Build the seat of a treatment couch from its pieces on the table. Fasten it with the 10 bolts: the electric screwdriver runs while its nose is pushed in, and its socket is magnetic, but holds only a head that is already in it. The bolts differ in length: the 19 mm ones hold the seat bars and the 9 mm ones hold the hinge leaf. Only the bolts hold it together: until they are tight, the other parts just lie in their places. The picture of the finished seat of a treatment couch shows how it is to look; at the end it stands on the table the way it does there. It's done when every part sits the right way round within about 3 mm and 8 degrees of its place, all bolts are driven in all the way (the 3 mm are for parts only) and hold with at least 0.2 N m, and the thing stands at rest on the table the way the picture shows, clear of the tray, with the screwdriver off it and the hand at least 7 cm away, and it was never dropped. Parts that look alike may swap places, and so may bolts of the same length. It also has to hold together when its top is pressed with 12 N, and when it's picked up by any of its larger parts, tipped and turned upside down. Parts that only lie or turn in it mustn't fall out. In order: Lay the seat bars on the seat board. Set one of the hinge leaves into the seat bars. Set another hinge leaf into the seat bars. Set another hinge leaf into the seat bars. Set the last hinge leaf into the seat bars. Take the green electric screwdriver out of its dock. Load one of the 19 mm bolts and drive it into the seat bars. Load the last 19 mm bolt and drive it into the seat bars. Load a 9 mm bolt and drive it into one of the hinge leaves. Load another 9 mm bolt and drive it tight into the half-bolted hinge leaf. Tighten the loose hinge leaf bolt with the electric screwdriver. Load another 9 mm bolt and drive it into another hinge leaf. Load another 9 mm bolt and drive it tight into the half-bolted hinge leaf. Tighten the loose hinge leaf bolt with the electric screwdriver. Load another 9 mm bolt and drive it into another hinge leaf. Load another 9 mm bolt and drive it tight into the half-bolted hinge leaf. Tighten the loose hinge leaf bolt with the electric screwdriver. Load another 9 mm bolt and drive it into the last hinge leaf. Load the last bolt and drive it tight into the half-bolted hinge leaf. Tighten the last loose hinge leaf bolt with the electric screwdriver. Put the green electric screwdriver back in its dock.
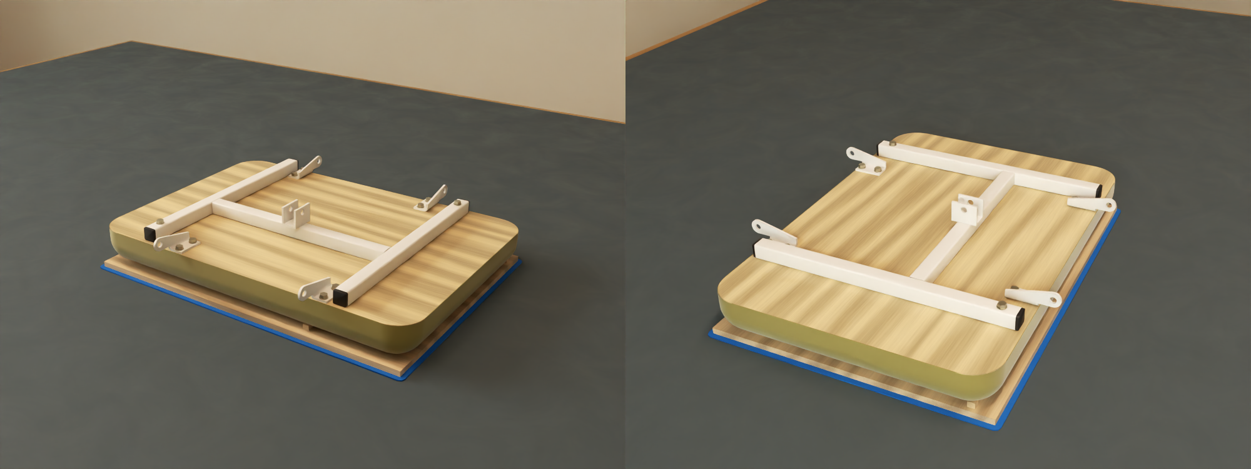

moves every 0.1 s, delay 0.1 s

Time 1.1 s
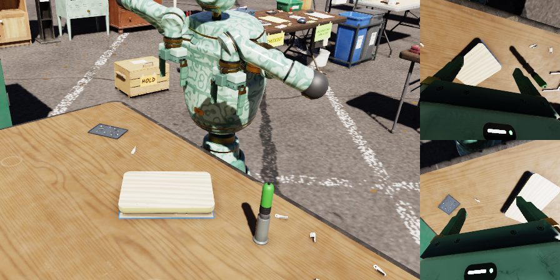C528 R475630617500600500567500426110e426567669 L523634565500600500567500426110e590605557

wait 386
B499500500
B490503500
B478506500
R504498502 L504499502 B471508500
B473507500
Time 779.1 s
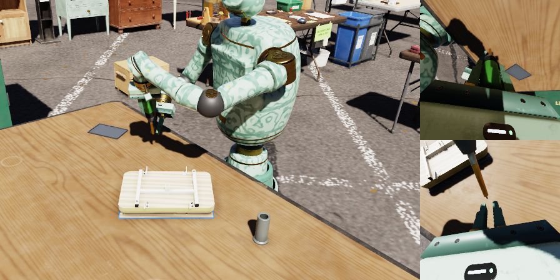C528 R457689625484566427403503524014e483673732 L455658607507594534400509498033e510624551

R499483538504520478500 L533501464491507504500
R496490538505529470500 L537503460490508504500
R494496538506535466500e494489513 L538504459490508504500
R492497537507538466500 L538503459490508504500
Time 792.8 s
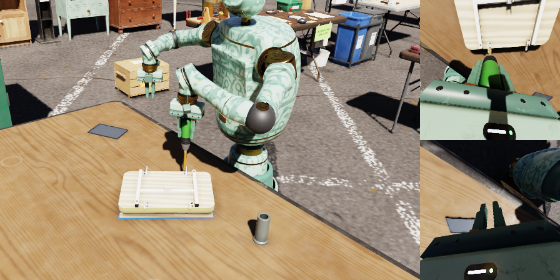C528 R444680694500600500600500495014e467629762 L491665571499600500403499523033e546622525

hold
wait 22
L501499499
L500499497
L500500496
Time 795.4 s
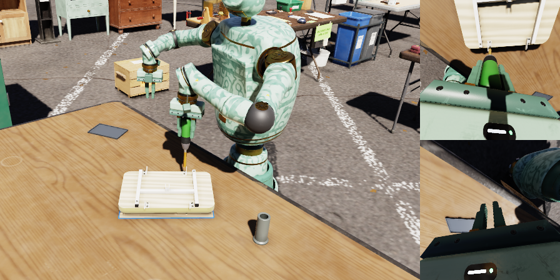C528 R444680694500600500600500495014e467629762 L491665571499600500403499523033e546622525

L500501496
L500502497
L500503498
L500503500
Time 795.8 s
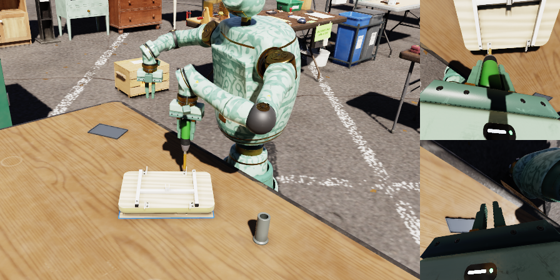C528 R444680694500600500600500495014e467629762 L491666569499600500403499523033e547623525

L501502500
L501501500
hold
L500500501
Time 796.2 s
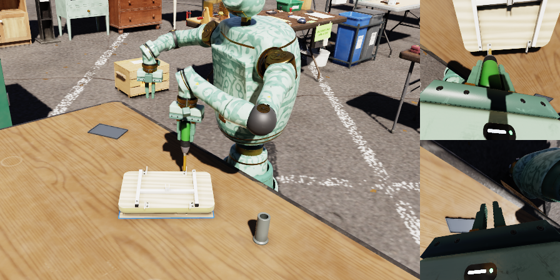C528 R444680694500600500600500495014e467629762 L491668569499600500403499523033e547624525

L500500501
L501500500
L501500500
hold
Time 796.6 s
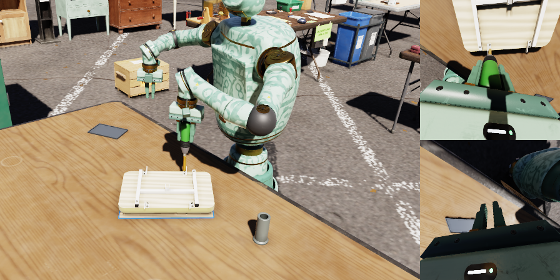C528 R444680694500600500600500495014e467629762 L491668569499600500403499523033e547624525

L500500500
L500501500
hold
L501502500
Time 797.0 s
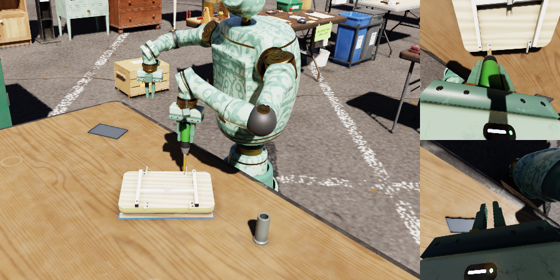C528 R444680694500600500600500495014e467629762 L491669569499600500403499523033e547624525

L501503500
L501503500
L501503501
L500504501
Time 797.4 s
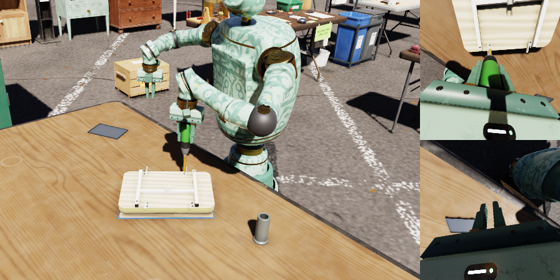C528 R444680694500600500600500495014e467629762 L491669569499600500403499523033e547625525

L500504500
L500503500
hold
L500503500
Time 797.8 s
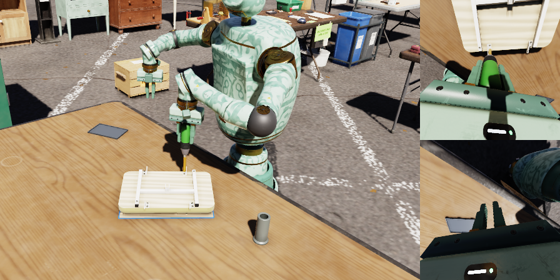C528 R444680694500600500600500495014e467629762 L491670569499600500403499523033e547625525

hold
hold
L501502500
hold
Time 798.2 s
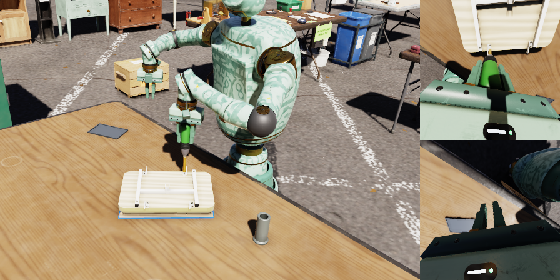C528 R444680694500600500600500495014e467629762 L491670569499600500403499523033e547625525

hold
hold
L500503500
hold
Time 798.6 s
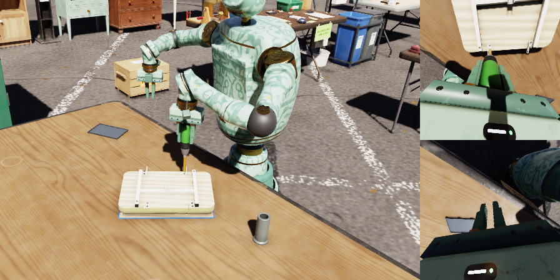C528 R444680694500600500600500495014e467629762 L491670569499600500403499523033e547625525

hold
hold
hold
L501503500
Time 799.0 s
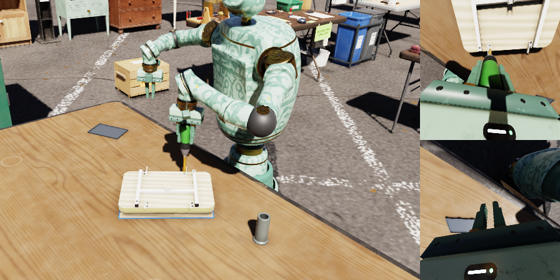C528 R444680694500600500600500495014e467629762 L491670569499600500403499523033e547625525

hold
hold
hold
hold
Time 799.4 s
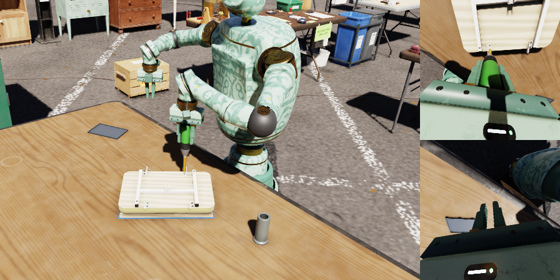C528 R444680694500600500600500495014e467629762 L491670569499600500402499522033e547626525

hold
hold
hold
L501503500
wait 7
L500500500
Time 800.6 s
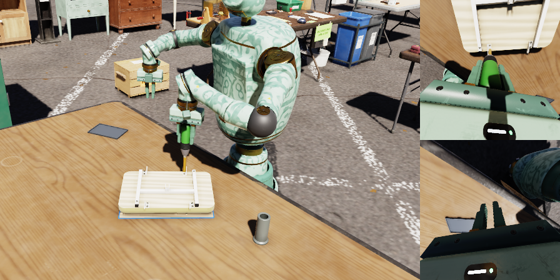C528 R444680694500600500600500495014e467629762 L491670569499600500403499523033e548626525

L500496500
L501492501
L501488501
L502486503
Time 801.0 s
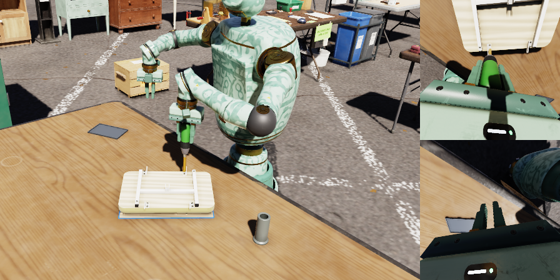C528 R444680694500600500600500495014e467629762 L491668569499600500403499523033e547625525

L502490505
L501495506
hold
hold
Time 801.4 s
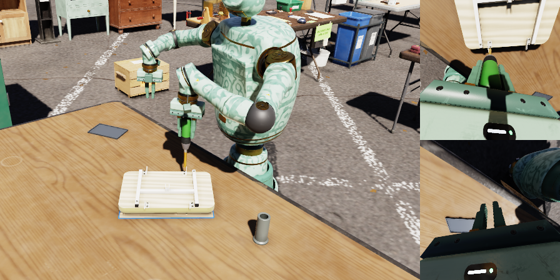C528 R444680694500600500600500495014e467629762 L491665571499600500403499523033e546622525

hold
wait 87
L500494500
L500483500
L505476494500494500500
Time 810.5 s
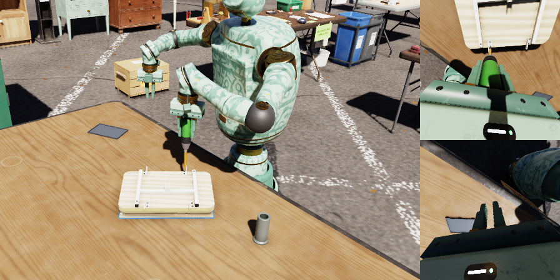C528 R444680694500600500600500495014e467629762 L491665571499600500403499523033e546621525

L515476482500481500500
L524482470500469500500e537484488
L530488462500462499500
L533493459500459499500
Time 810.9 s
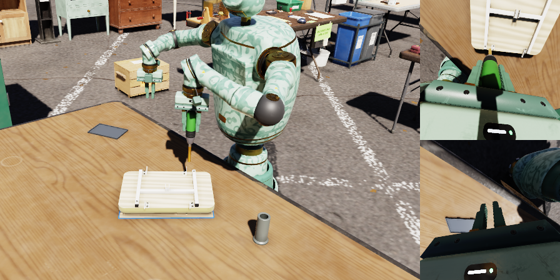C528 R444680694500600500600500495014e467629762 L496656564499600500400499498033e554614522

L534495458500458500500
L534495457500457500500
L534495457500457499500
L534496457500457499500
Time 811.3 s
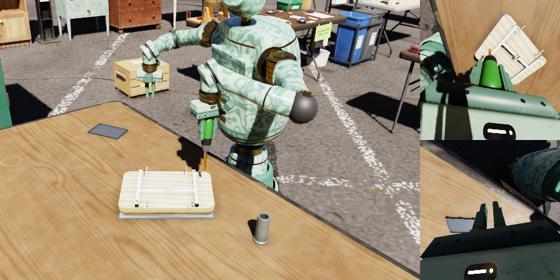C528 R444680694500600500600500495014e467629762 L510654547499600500418499442033e577609520

L533496458500457499500
L533495458500457500500
L533495458500458500500
L533496458500458499500
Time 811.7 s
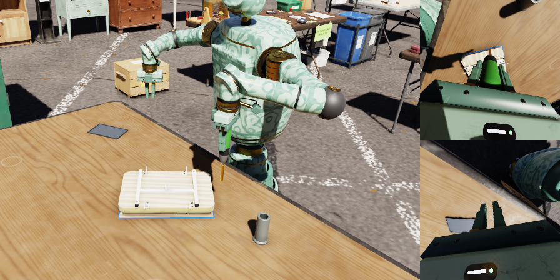C528 R444680694500600500600500495014e467629762 L524652530499600500468500405033e596606523

L533496458499457499500
L533496458499457499500
L533498458499458500500
L531500460500460500500
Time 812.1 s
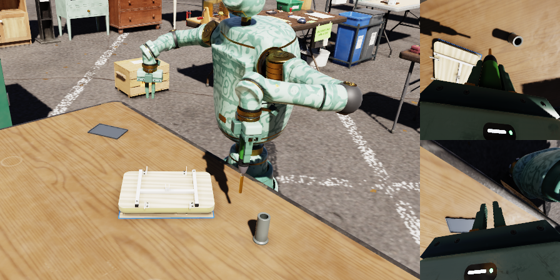C528 R444680694500600500600500495014e467629762 L538651512500600500529500404033e608604529

L528501463500464500500e510500506
L523501470499471500500
L518501478499478499500
L511499486499486499500
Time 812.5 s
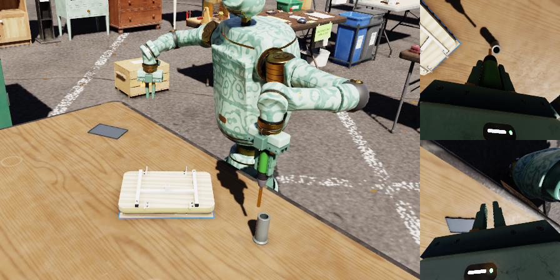C528 R444680694500600500600500495014e467629762 L550652497500600500573500432033e613603532

L505499494500494500500
hold
L500499501500500500500
hold
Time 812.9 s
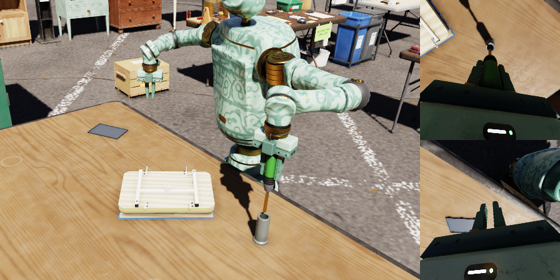C528 R444680694500600500600500495014e467629762 L553652493500600500581500442033e613603532

hold
hold
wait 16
L500502500
L500509500
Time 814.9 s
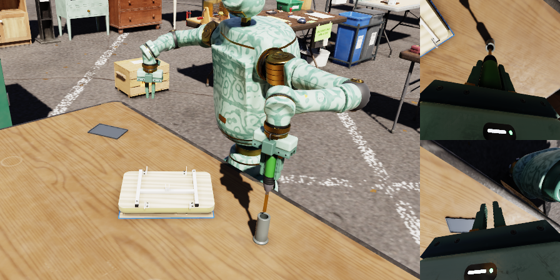C528 R444680694500600500600500495014e467629762 L553652493500600500581500442033e613603532

L500517501
L500523501
L501526500
L501527500
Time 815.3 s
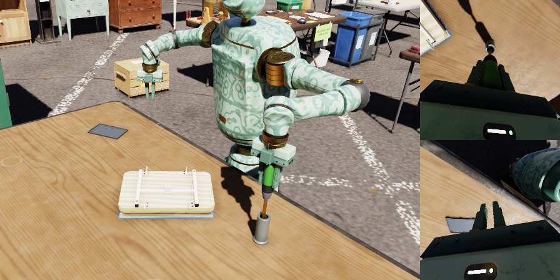C528 R444680694500600500600500495014e467629762 L552661493500600500581500442033e613603532

L501527501
L500526501
L500523501
L500517501
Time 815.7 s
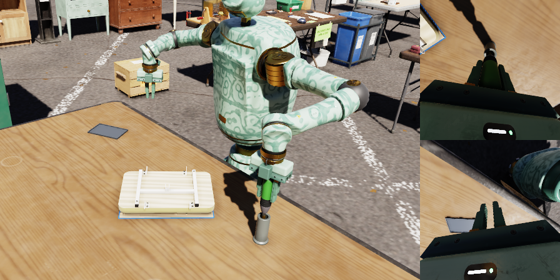C528 R444680694500600500600500495014e467629762 L552673493500600500581500442033e613604532

L501511501
hold
L501500500
hold
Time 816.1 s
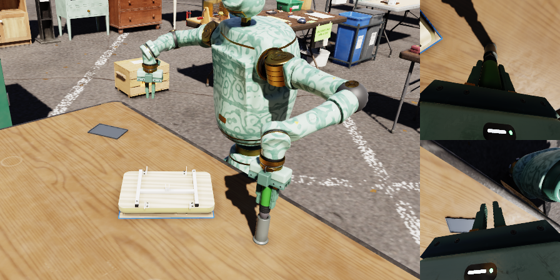C528 R444680694500600500600500495014e467629762 L553677493500600500581500442033e612604531

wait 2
L500499501
L500500501
L500501500
L500502500
L500502500
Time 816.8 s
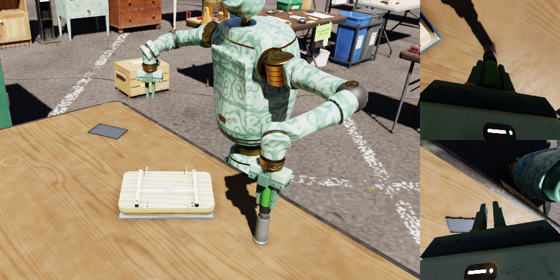C528 R444680694500600500600500495014e467629762 L553678493500600500581500442033e612604531

L500502500
L499501500
hold
L500499500
hold
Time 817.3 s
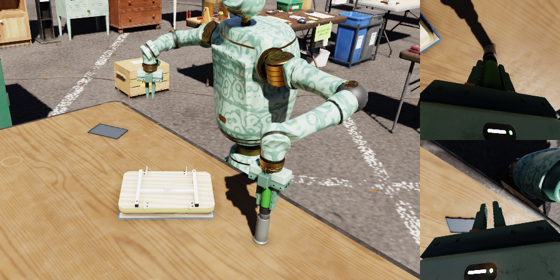C528 R444680694500600500600500495014e467629762 L553678494501600500581499442033e612604531

hold
hold
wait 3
L499500500500500500529
hold
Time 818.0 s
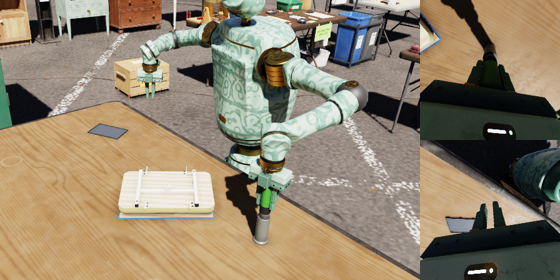C528 R444680694500600500600500495014e467629762 L553678494500600500581500442036e612604531

hold
hold
L500494500
L500485500
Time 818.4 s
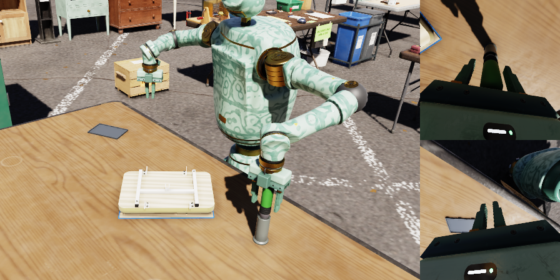C528 R444680694500600500600500495014e467629762 L553678493501600500581500442062e612605531

L500472500
L501461500
L499455503
L495456509500500500500
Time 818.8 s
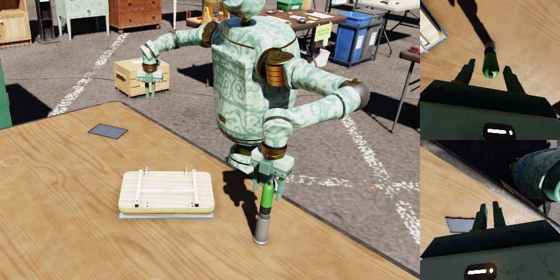C528 R444680694500600500600500495014e467629762 L553665493500600500581500442062e613603532

L488467519
L481483532
L477494539
L477498539
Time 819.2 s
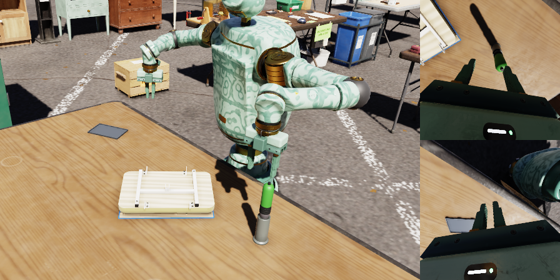C528 R444680694500600500600500495014e467629762 L547654503500600499581500442062e613602532

L480498534
L484498527
L490499517
L496500508
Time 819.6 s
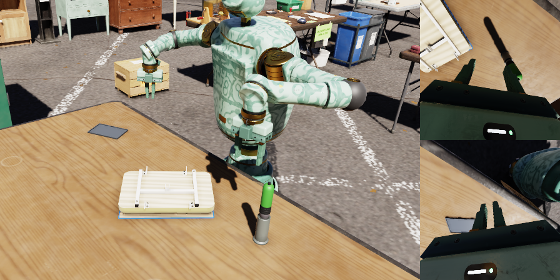C528 R444680694500600500600500495014e466629762 L539653516500600499581499442062e610602530

hold
hold
hold
hold
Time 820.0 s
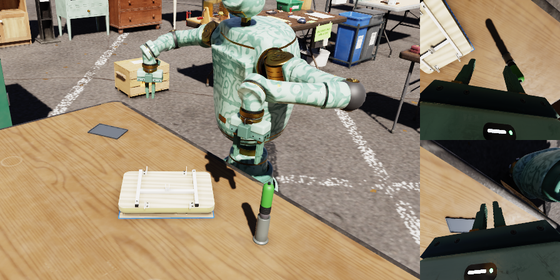C528 R444680694500600500600500495014e467629762 L538653517500600500581500442062e609602530

hold
hold
hold
hold
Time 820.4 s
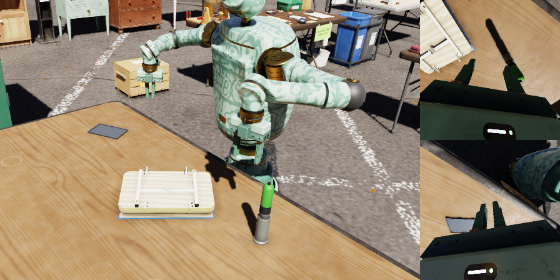C528 R444680694500600500600500495014e467629762 L538653517500600500581500442062e609602530

done
